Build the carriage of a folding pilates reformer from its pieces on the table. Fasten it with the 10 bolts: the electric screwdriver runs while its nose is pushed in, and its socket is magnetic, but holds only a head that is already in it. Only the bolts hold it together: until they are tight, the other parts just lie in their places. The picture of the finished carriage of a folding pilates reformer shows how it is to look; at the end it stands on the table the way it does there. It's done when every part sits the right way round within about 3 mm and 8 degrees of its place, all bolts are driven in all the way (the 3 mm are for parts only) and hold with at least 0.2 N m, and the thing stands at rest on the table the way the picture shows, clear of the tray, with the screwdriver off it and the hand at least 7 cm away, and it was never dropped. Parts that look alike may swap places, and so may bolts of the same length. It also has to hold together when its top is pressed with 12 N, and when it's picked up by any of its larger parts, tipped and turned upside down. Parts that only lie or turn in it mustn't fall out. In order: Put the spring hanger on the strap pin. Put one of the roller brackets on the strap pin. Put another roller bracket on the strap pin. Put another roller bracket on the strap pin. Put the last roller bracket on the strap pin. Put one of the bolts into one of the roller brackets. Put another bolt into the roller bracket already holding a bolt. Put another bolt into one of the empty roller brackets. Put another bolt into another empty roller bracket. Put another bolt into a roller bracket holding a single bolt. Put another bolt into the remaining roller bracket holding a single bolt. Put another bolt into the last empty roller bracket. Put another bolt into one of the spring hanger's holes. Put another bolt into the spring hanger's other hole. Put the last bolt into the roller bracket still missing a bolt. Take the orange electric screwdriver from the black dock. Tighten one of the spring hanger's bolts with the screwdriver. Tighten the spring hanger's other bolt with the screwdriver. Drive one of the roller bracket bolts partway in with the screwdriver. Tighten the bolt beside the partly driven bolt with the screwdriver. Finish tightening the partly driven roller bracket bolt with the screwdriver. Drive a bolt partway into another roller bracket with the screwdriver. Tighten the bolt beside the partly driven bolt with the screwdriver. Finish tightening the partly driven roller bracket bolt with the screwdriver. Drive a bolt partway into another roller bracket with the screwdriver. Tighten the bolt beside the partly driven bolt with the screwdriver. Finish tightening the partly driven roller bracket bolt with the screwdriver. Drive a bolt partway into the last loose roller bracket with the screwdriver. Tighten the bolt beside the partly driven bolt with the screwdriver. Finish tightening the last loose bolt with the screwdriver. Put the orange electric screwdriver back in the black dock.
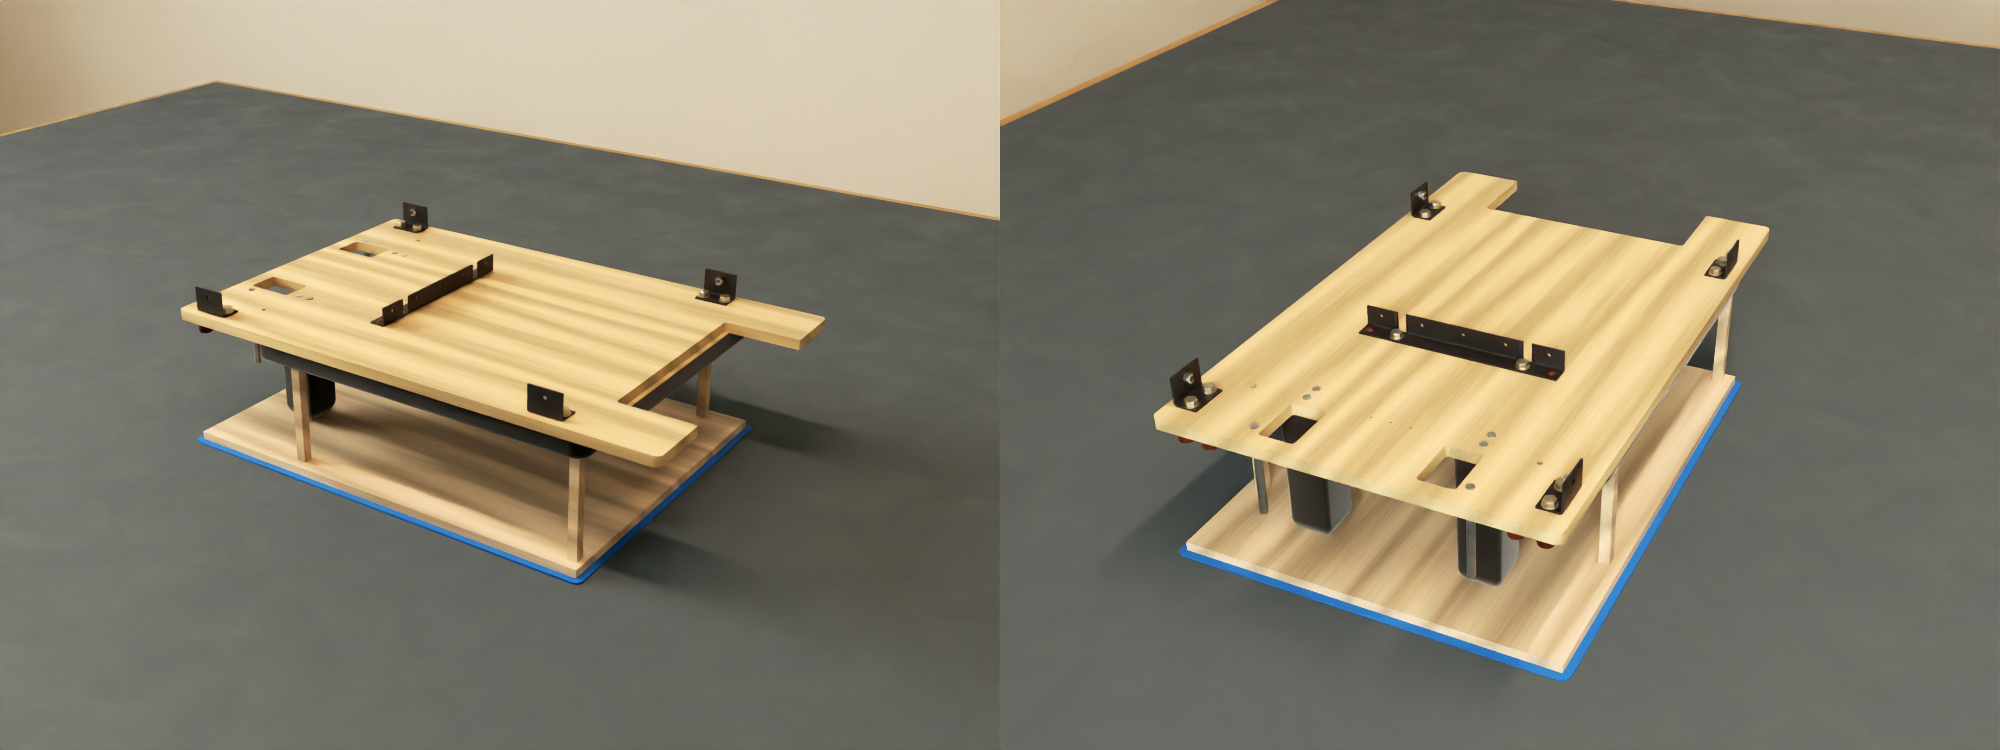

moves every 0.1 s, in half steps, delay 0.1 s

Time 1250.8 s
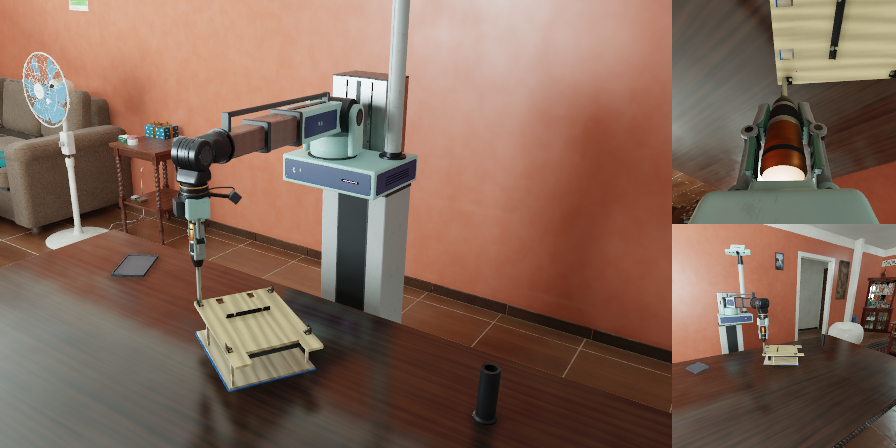C520 R421643592498600500543501410034e432587615

hold
hold
R500508500
R500506500
R500502500
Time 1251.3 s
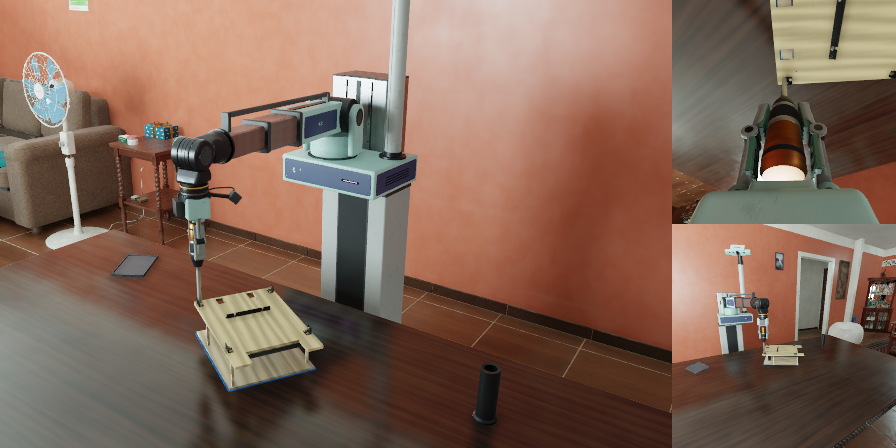C520 R421643592498600500543501410034e432587615

R500498500
R500496500
hold
hold
R500500500
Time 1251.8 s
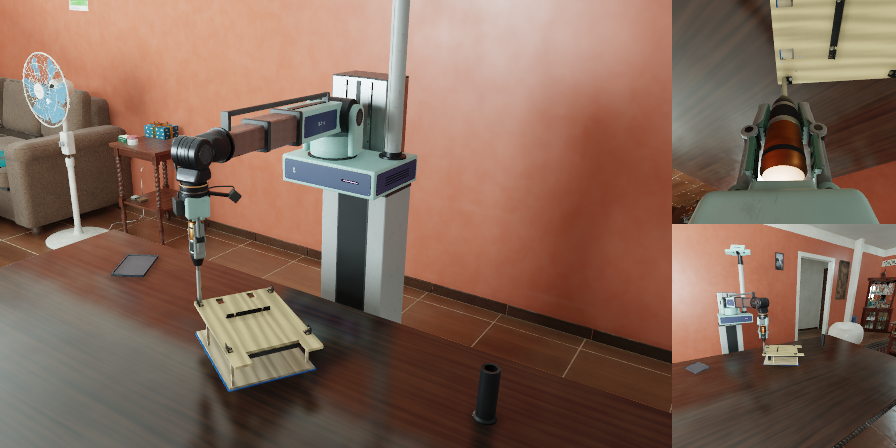C520 R421642592499600500543501410034e432586615

hold
hold
hold
hold
hold
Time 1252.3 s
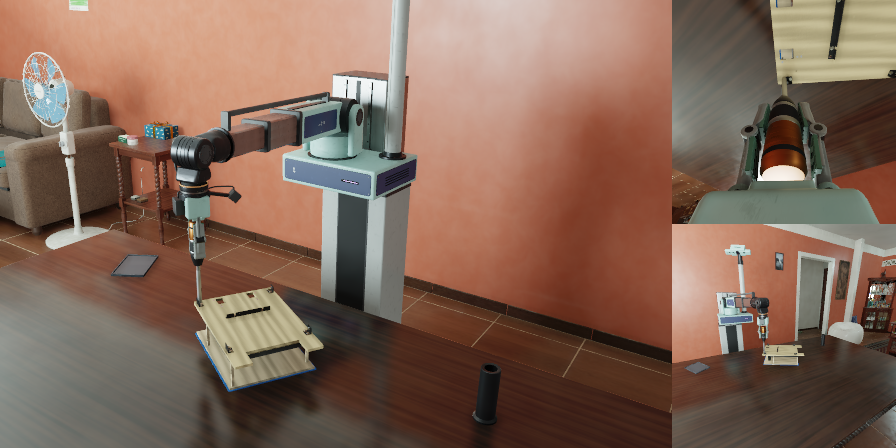C520 R421642592499600500543501410034e432586615

hold
hold
hold
R500496500
R500492498
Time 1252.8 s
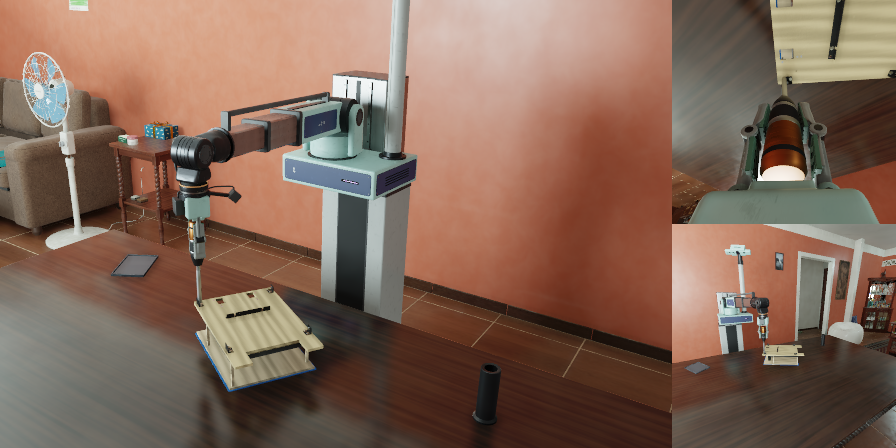C520 R421642592499600500543501410034e432586615

R503482494
R506474491
R511472486
R513484484
R510498488
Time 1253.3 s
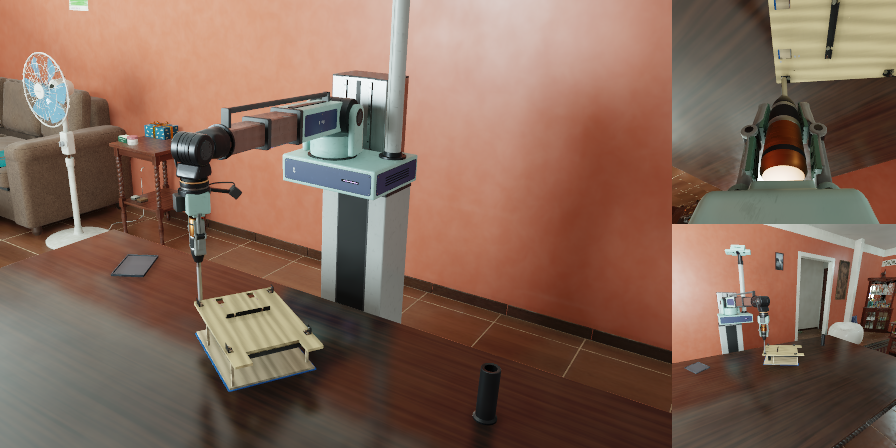C520 R422639591499600500543501410034e432583614

R505508493
R501510496
R500510498
hold
hold
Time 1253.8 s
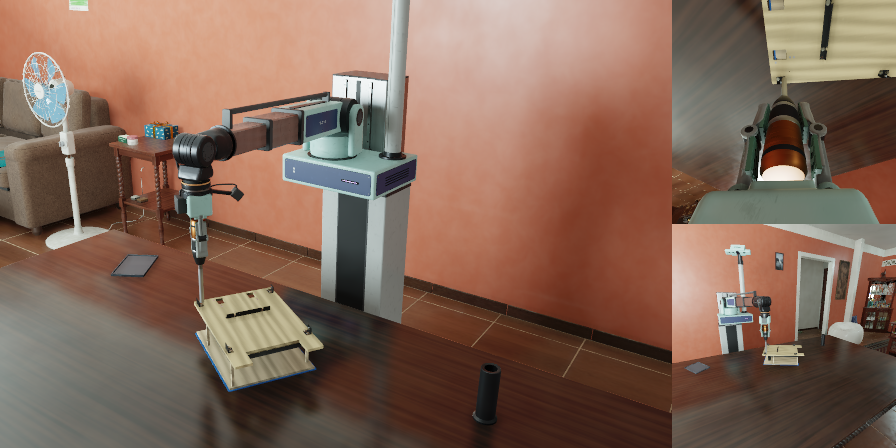C520 R423640589499600500543501410034e433584612

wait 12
R498498502
R496498501
hold
hold
hold
